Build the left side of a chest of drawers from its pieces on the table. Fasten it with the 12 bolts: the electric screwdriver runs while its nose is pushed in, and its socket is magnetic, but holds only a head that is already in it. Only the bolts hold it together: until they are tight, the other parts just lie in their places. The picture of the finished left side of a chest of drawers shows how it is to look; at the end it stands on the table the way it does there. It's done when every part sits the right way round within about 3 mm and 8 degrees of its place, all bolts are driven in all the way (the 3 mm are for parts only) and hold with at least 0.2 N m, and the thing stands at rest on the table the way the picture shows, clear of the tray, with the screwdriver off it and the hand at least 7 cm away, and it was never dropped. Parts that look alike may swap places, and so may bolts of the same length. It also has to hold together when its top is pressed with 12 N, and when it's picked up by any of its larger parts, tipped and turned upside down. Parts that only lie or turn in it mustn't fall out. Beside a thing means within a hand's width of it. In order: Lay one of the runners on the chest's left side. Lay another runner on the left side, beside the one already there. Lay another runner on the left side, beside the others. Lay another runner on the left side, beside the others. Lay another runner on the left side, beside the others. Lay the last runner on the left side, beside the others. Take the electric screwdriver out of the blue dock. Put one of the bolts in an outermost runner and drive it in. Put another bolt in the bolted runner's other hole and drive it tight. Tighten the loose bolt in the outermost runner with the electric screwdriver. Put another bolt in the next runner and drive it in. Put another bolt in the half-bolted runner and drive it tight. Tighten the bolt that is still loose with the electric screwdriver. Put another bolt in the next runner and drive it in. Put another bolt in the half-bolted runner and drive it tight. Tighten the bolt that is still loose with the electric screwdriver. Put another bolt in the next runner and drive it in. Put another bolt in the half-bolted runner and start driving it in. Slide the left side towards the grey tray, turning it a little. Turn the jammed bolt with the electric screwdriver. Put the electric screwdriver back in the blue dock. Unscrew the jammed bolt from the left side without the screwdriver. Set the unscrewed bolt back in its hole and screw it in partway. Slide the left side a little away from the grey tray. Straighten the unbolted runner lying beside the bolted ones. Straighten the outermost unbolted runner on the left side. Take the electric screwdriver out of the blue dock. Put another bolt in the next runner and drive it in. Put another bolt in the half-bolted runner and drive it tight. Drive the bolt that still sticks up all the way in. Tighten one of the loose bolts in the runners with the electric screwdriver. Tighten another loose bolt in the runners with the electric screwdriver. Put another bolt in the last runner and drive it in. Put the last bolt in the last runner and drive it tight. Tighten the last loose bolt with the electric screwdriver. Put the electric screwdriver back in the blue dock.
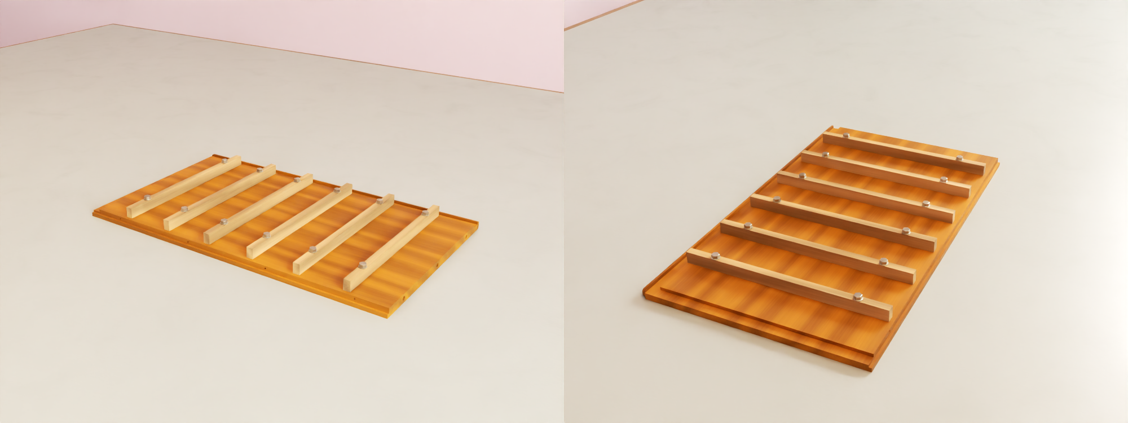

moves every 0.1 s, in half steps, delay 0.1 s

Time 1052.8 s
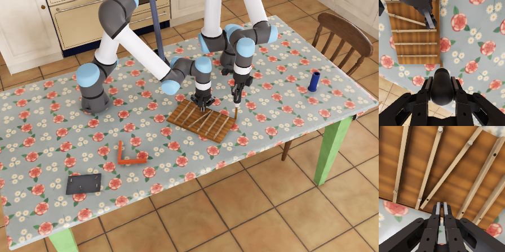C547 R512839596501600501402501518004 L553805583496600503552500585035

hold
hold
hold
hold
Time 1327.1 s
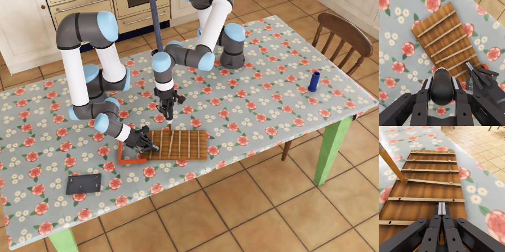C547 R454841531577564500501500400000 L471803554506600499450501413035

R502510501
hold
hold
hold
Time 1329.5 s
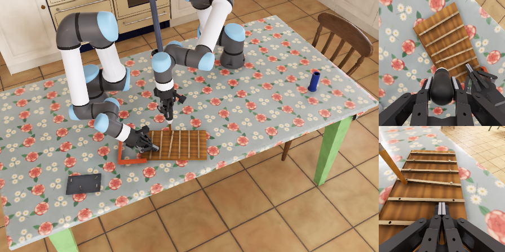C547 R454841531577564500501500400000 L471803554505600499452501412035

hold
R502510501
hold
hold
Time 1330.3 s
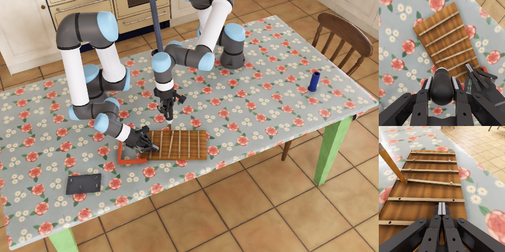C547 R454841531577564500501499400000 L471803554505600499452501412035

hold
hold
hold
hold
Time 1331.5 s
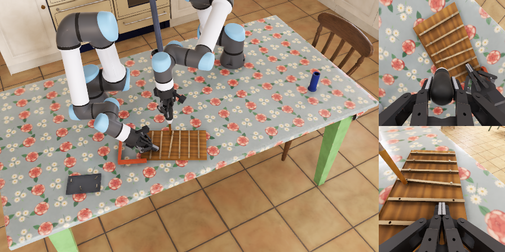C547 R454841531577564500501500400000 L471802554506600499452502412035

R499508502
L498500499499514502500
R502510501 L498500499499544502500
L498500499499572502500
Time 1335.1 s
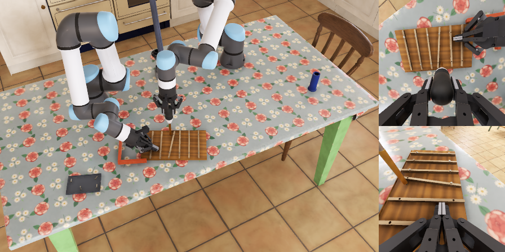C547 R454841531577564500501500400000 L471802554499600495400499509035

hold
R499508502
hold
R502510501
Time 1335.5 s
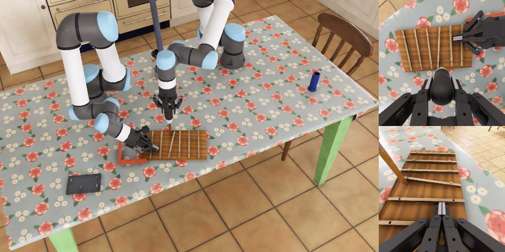C547 R454841531577564500501499400000 L471802554499600495400499509035

hold
hold
hold
R499508502
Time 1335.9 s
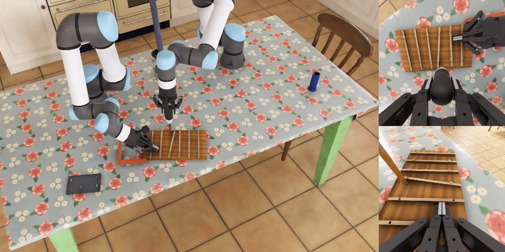C547 R454841531577564500501500400000 L471802554499600495400499509035

hold
R502510501
hold
hold
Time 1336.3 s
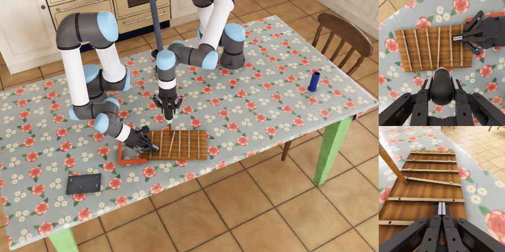C547 R454841531577564500501500400000 L471802554499600495400499509035

hold
R499508502
hold
R502510501
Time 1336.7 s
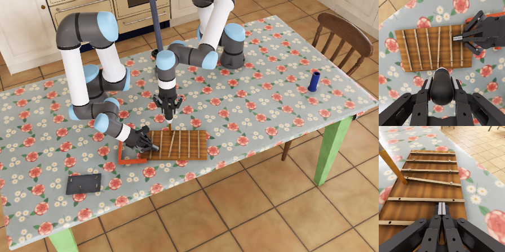C547 R454841531577564500501499400000 L471802554499600495400499509035

hold
hold
hold
R499508502
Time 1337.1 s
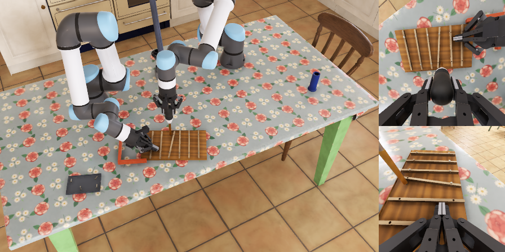C547 R454841531577564500501500400000 L471802554499600495400499509035

hold
R502510501
hold
hold
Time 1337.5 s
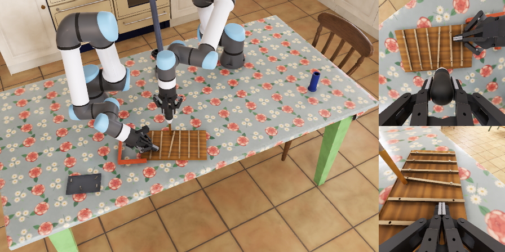C547 R454841531577564500501500400000 L471802554499600495400499509035

hold
R499506502
R499498502
R501486503499498502520
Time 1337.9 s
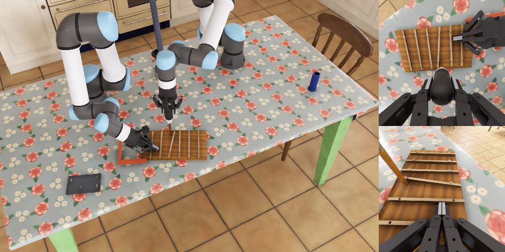C547 R454841531577564500501500400000 L471802554499600495400499509035

R511470505500488500500
R520458509502472496500
R524458515501452492500
R525466518503436488500
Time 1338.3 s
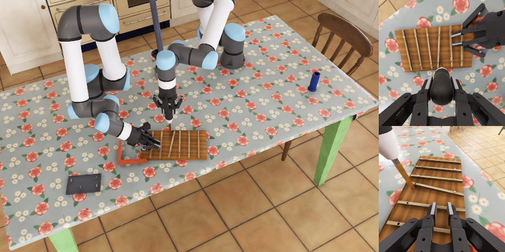C547 R457834533577563512516500401020 L471802554499600495400499509035

R524472519506428487500
R524476519507428488500
R523478521511426490500
R522482525513426490500
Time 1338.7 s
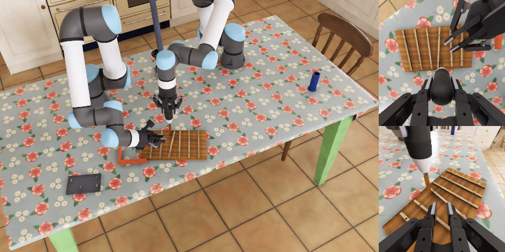C547 R463829537566555552562499422020 L471802554499600495400500509035

R520484529513428490500
R520488535514434493500
R516494533511454496500
R511498529505478498500
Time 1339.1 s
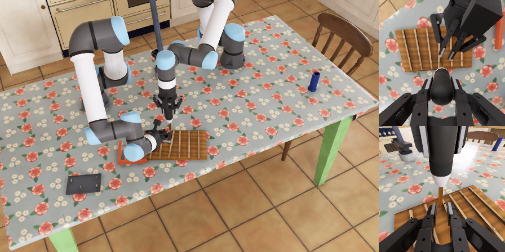C547 R467825544535546581592499460020 L471802554499600495400500509035

R505500518503492499500 L498500499
R501500507
hold
R500500500 L500500500
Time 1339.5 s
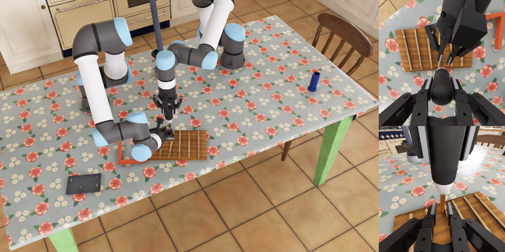C547 R468825547530545584594499466020 L471802554499600496400500509035

hold
hold
hold
hold
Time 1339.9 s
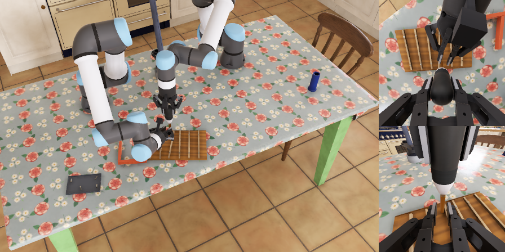C547 R468825547531545584594499466020 L471802554499600496400500509035

hold
hold
hold
hold
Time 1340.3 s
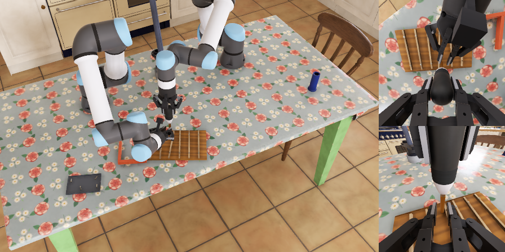C547 R468825547531545584594499466020 L471802554499600496400500509035

hold
hold
hold
hold
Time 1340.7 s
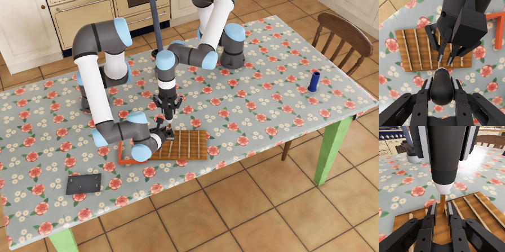C547 R468825547531545584594499466020 L471802554499600496400500509035

hold
hold
hold
hold
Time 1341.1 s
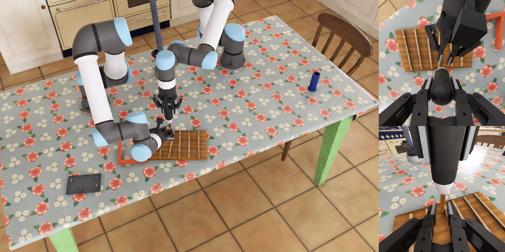C547 R468825547531545584594499466020 L471802554499600496400500509035

hold
hold
hold
hold
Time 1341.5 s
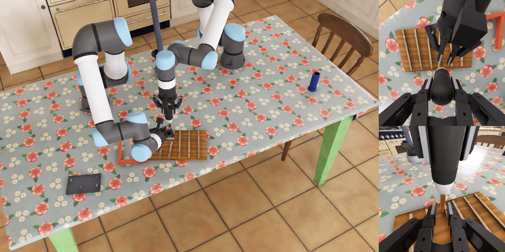C547 R468825547531545584594499466020 L471802554499600496400500509035

hold
hold
hold
hold
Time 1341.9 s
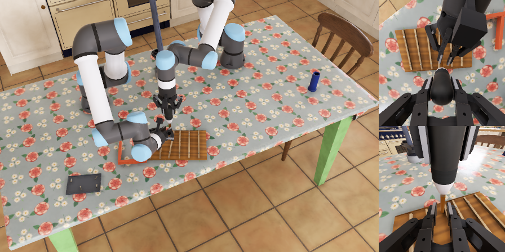C547 R468825547531545584594499466020 L471802554499600496400500509035

hold
hold
hold
hold
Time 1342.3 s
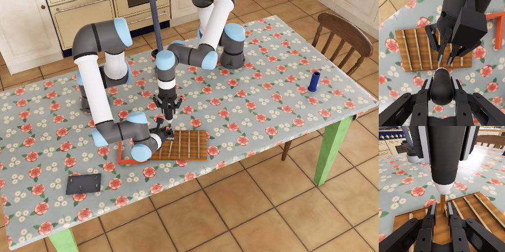C547 R468825547531545584594499466020 L471802554499600496400500509035

hold
hold
hold
hold
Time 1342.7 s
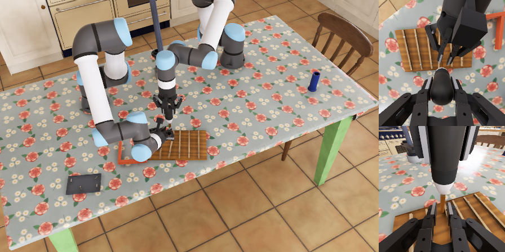C547 R468825547531545584594499466020 L471802554499600496400500509035

hold
hold
hold
hold
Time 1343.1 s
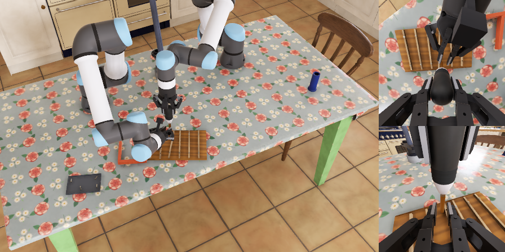C547 R468825547531545584594499466020 L471802554499600496400500509035

hold
hold
hold
hold
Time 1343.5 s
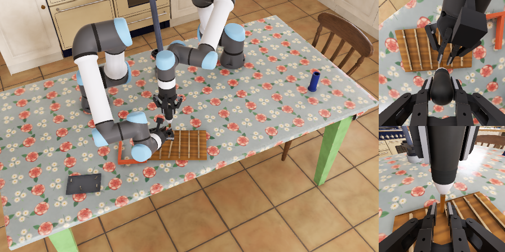C547 R468825547531545584594499466020 L471802554500600496400500509035

hold
hold
hold
hold
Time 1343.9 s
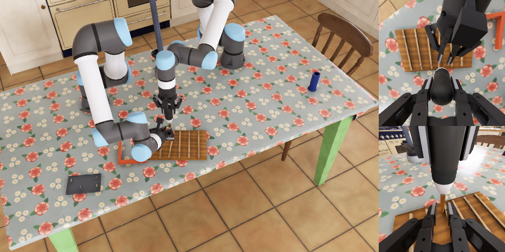C547 R468825547531545584594499466020 L471802554499600496400500509035

hold
hold
hold
L500496500
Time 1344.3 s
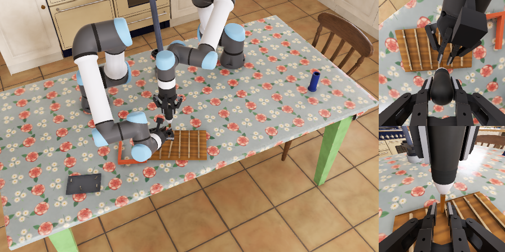C547 R468825547531545584594499466020 L471802554499600496400500509035

L500492500
hold
hold
hold
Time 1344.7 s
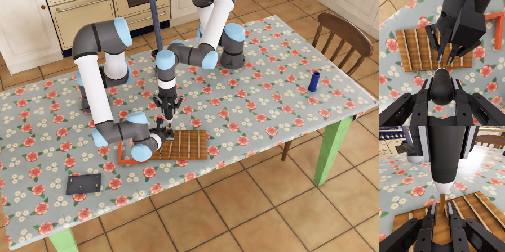C547 R468825547531545584594499466020 L471802554499600496400500509035

hold
hold
hold
hold
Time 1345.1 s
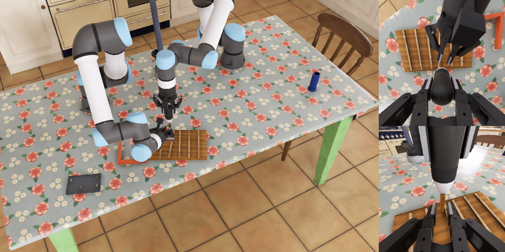C547 R468825547531545584594499466020 L471802554499600496400500509035

hold
hold
hold
hold
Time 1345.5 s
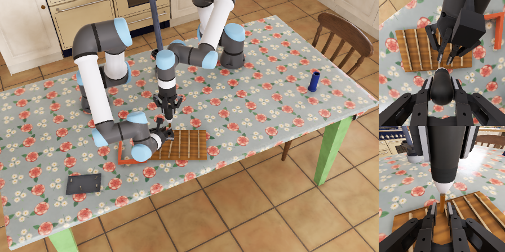C547 R468825547531545584594499466020 L471801554499600496400500509035

hold
hold
hold
hold
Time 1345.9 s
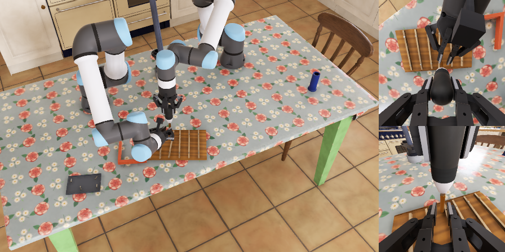C547 R468825547531545584594499466020 L471801554499600496400500509035

hold
hold
hold
hold
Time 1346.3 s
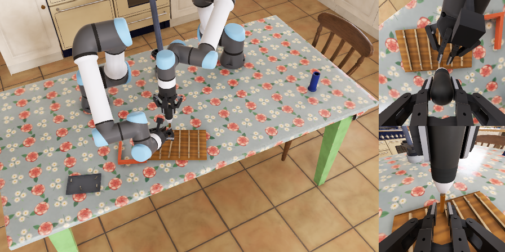C547 R468825547531545584594499466020 L471801554499600496400500509035

hold
hold
hold
hold
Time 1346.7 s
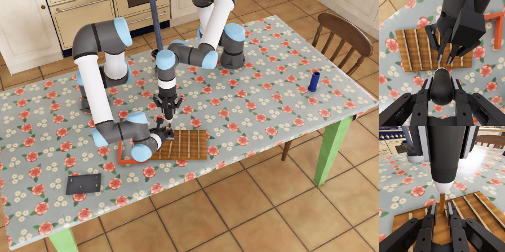C547 R468825547531545584594499466020 L471802554499600496400499509035

hold
hold
hold
hold
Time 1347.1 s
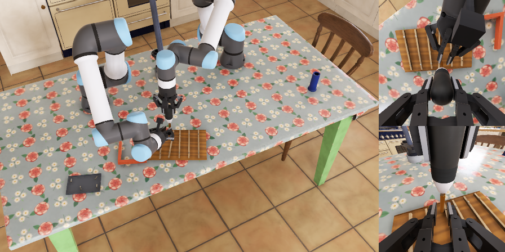C547 R468825547531545584594499466020 L471801554499600496400499509035

hold
hold
hold
hold
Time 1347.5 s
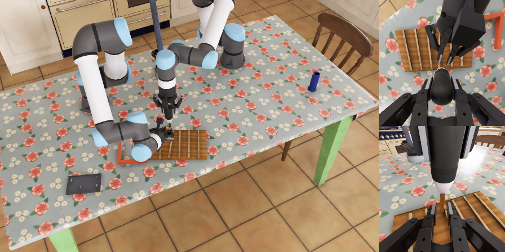C547 R468825547531545584594499466020 L471801554499600496400499509035

hold
hold
hold
hold
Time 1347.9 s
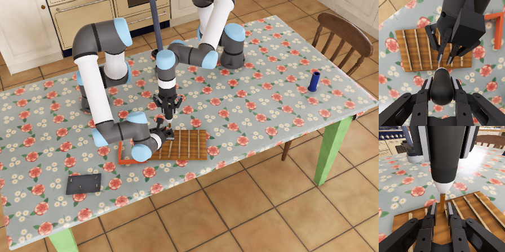C547 R468825547531545584594499466020 L471801554499600496400499509035

hold
hold
hold
hold
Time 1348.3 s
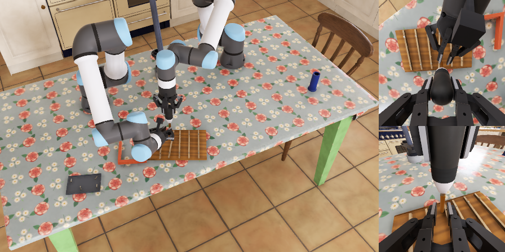C547 R468825547531545584594499466020 L471801554499600496400500509035

hold
hold
hold
hold
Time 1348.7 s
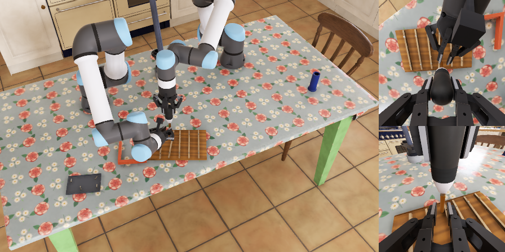C547 R468825547531545584594499466020 L471801554499600495400500509035

hold
hold
hold
hold
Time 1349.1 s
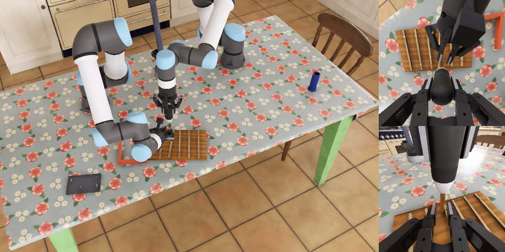C547 R468825547531545584594499466020 L471801554499600495400500509035

hold
hold
hold
hold
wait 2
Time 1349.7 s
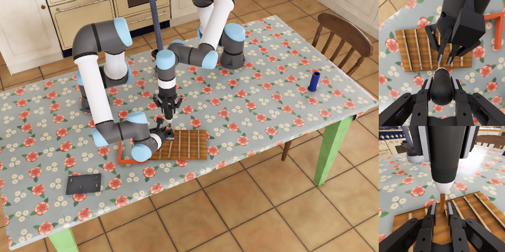C547 R468825547531545584594499466020 L471801554499600495400500509035

hold
hold
R500500500500500500497
hold
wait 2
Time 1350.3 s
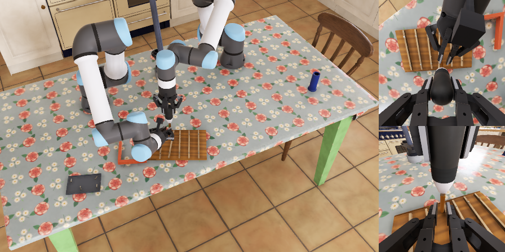C547 R468825547531545584594499466017 L471801554499600495400500509035

R501500503
R503498508
R505496513
R506494516
R506494516
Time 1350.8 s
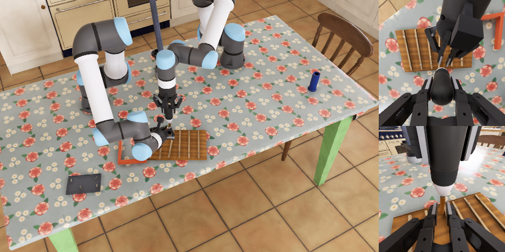C547 R469825549531545584594499466017 L471801554499600495400500509035

R507496514
R505496513
hold
hold
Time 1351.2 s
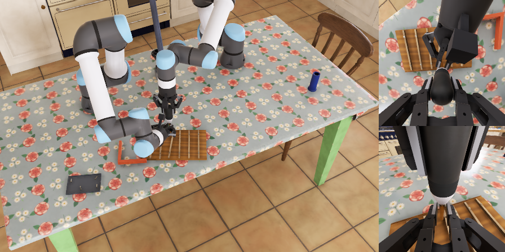C547 R470824552530545584594499466017 L471801554499600495400500509035

R500500500500500500483
hold
hold
hold
